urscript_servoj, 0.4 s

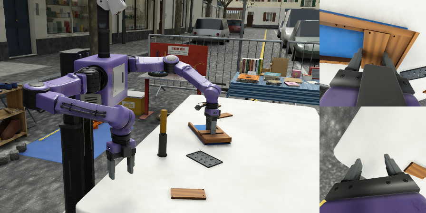R joints 91 112 81 112 57 99 -167, 320 -548 848, 0 0 -100, 68 74 0, 66. L joints 97 17 60 62 90 76 -139, 620 105 807, 3 -8 -100, 39 -92 8, 58. Torso joints 692. Base. Camera 635 -1515 1392, -18 94 -28, 98 19 3
servoj([1.5884, 1.9501, 1.4146, 1.9629, 0.9885, 1.7340, -2.9153]) # right
rq_move(76) # right
servoj([1.6849, 0.2910, 1.0533, 1.0863, 1.5785, 1.3347, -2.4303]) # left
rq_move(97) # left
set_torso([0.692])
set_base([0.000, 0.000, 0.0000])

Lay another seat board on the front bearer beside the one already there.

servoj([1.6768, 0.2846, 1.0533, 1.0750, 1.5787, 1.3310, -2.4327]) # left
rq_move(124) # left
set_base([0.000, 0.000, 0.0001])
